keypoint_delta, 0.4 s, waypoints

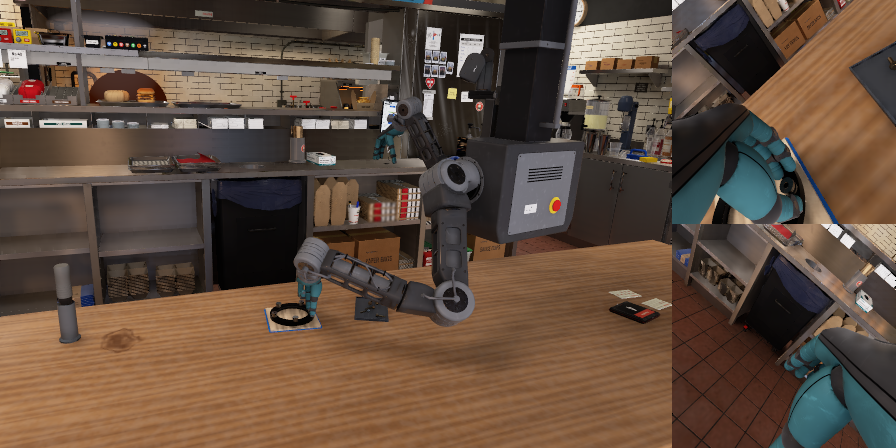R 197 250 1878, 0 100 0, -53 0 85, 96, tips 15 -12 123, 21 106 124, 4 106 125, -13 107 122. L -47 588 1245, -1 100 4, 14 4 -99, 24, tips 15 -28 125, 24 -67 125, 7 -67 125, -10 -40 66. Base. Camera 623, 1 27 96, 100 -3 0

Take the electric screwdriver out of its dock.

L431399425509501568478476563t500500500i500499500m500500500r500499500 B500500500
